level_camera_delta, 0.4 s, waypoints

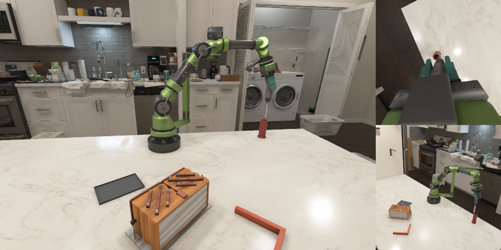R 439 124 965, 35 94 -3, -7 -1 -100, 33. Camera 417, 0 33 94, 100 0 0

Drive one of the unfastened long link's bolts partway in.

R444473348500500501468
